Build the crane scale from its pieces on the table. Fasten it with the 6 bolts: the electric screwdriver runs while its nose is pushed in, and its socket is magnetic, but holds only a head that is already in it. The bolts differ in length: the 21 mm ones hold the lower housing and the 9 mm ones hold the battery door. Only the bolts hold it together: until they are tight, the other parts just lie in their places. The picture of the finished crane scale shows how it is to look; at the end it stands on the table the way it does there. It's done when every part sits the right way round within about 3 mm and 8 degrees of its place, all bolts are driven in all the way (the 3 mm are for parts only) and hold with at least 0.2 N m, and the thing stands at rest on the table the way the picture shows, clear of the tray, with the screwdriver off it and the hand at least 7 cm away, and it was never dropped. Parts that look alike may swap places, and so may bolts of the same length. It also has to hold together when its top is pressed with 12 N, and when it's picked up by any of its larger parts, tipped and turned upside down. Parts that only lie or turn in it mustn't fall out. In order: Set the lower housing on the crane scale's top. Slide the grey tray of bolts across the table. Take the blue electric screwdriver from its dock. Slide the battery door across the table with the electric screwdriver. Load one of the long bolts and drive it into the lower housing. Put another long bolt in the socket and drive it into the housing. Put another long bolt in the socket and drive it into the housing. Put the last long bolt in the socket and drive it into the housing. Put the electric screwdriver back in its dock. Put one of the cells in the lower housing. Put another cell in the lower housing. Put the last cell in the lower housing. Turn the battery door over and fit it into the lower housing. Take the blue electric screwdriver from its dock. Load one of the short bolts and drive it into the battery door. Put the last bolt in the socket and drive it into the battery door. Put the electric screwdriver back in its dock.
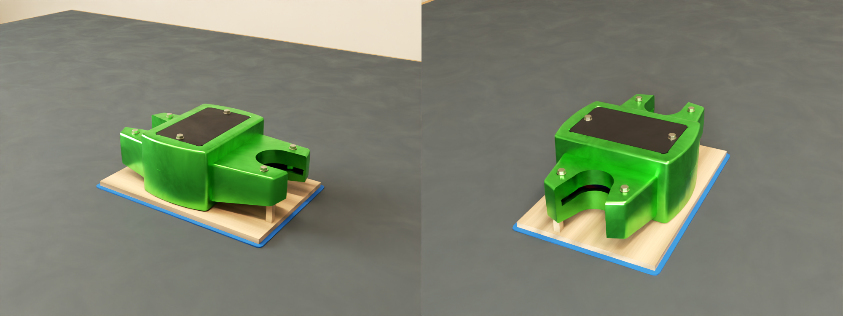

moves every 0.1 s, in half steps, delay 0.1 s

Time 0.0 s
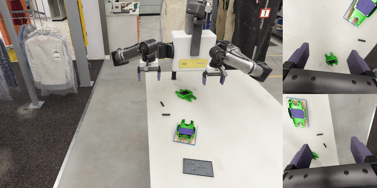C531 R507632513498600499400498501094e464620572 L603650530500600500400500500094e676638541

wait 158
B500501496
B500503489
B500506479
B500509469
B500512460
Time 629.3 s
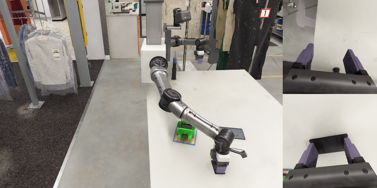C531 R591719433501600499494499400065e534651489 L631690716500600500507500400074e584659781

R500500500500500500495
hold
R500500500500500500497
hold
R500502500
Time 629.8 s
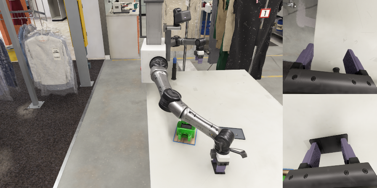C531 R591719433501600499494499400052e534652489 L631690716500600500507500400074e584659781

R500506500
R500508500
R500510502
R500508500
R500500500
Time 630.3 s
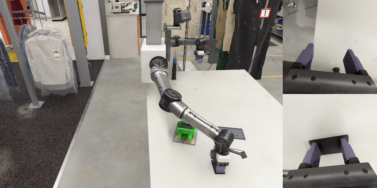C531 R591720433501600499494499400052e534652489 L632690716500600500507500400074e584659781

hold
hold
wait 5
R500500500500500500495
hold
hold
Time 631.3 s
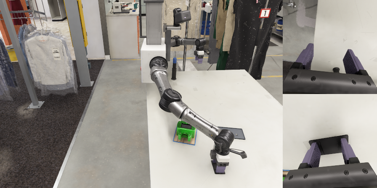C531 R591720433501600499494499400052e534652489 L631690716500600500507500400074e584659781

hold
hold
R500500500500500500495
hold
R500500500500500500495
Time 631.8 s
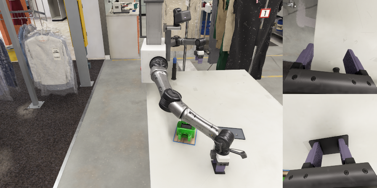C531 R591720433501600499494499400042e534652489 L631690716500600500507500400074e584659781

hold
R500500500500500500495
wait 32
R500486500
R500460502
R504442516500498500500
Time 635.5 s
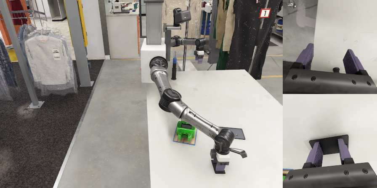C531 R591718433501600499494499400039e534652489 L632690716500600500507500400074e584659781

R508442540500492500500
R513454564500486500500
R517468582500484500500
R521478592502482500500
R521484594502482500500
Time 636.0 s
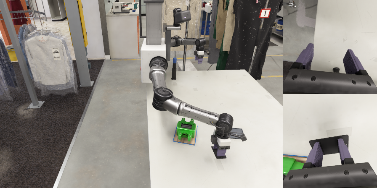C531 R594705448501600498504498400039e524649489 L631690716500600500507500400074e584659781

R521484594502482500500
R519482592502482502500
R519482592502480502500
R521482594502480500500
R521482596502482500500
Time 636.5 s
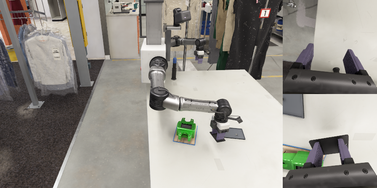C531 R599700472501600498521498402039e519648489 L631690716500600500507500400074e584659781

R521482596502482500500
R521484594502482500500
R521484596500480500500
R523482596500480500500
R521482594502482500500
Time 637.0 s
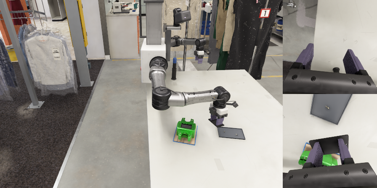C531 R605696497502600498537498407039e523648489 L631690716500600500507500400074e584659781

R521482594502482502500
R519484594502482502500e548492503
R521482592500482500500
R521482590500482500500
R519482592502480500500e562492509
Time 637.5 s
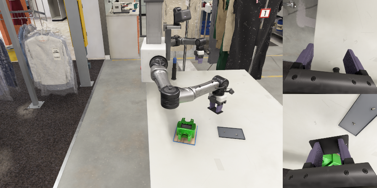C531 R611691522502600498552498414039e534647489 L632690716500600500507500400074e584658781

R519482594502480500500 Le502508500
R521484588500484500500e568486515
R517486578500486500500 Le502510500
R513484554500488500500e544480512
R504500524
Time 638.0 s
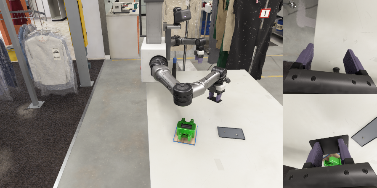C531 R616687544502600499564498423039e551645492 L632690716500600500507500400074e583658781

R502496504
hold
R500500500
hold
R500494500 L500494500
R500480500e498482500 L500480500e500480500
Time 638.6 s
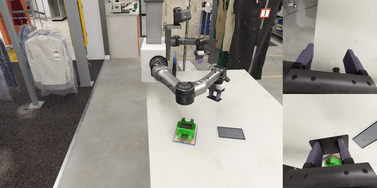C531 R616686546501600499565498424039e554644493 L632690716500600500507500400074e583658781

R500464500e498462500 L500464500e500462500
R500452500e498448500 L502452500e500448500
R500448500e498446500 L500448500e500446500
R500450500e498448500 L500450500e498448500
R500460500e498460500 L500460500e498460500
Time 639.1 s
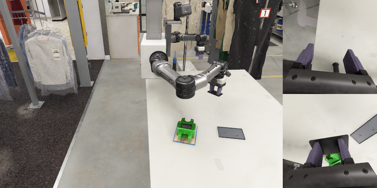C531 R616675546501600499565498424039e554634493 L631679716500600500507500400074e584649781

R500476500 L500476500
hold
hold
hold
hold
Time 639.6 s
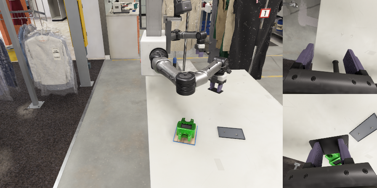C531 R616671546501600499565498424039e554629493 L631675716500600500507500400074e584644781

hold
hold
B497500494
B489499482
B479498465
B469496450
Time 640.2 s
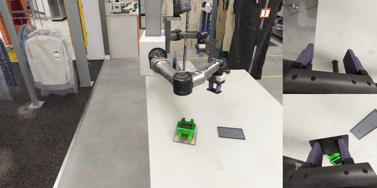C531 R611671543501600499563498422039e549629493 L632674713501600500504500400074e585644780

B462494438
R496500498 B458492431
B457490428
B459488430
B464487437
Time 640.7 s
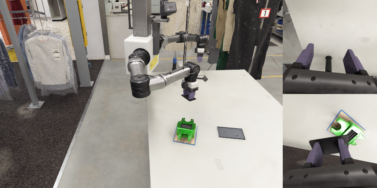C531 R563671525501600499543498410039e496629490 L624674684500600500480500402074e594644762

B471487448
B479490461
B489494478
hold
hold
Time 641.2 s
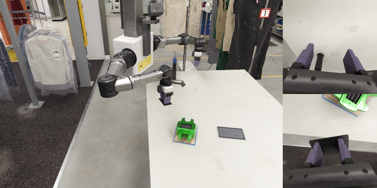C531 R531671516501600499529498404039e454629494 L615675665500600500466500406074e598644745

hold
hold
hold
hold
hold
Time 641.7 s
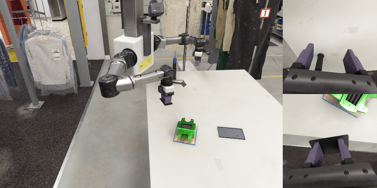C531 R533671516501600498529498404039e455629493 L616675666500600500466500406074e598644745

hold
hold
hold
hold
hold
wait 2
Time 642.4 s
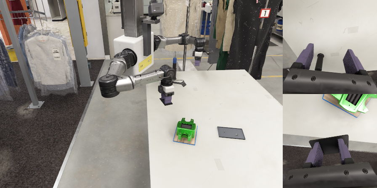C531 R533671516501600498529498404039e455629493 L616674666500600500466500406074e598644745

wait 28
R510502516510502498500 L498500492500514504493
R528504544526506494500 L496502476500540514500
R545504566540510490500 L494504466500560520500
R557504581548512487500 L494504464502566522504
R561506589552512483500 L494504466506566522500e533506446
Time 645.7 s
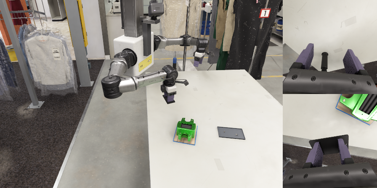C531 R540672527506598519525517405039e459630493 L615675661490600501439495421069e601646740

R561506593554512483500 L494504466508566522500e535484442
R563504591554514481500 L496502466510566520500e535468440
R563502589554514479500 L498502466512566518500e535458438
R563502587554514479500e532538502 L498502466514566516500e533454432
R563500587552514479500 L498502470516566516503e529450430
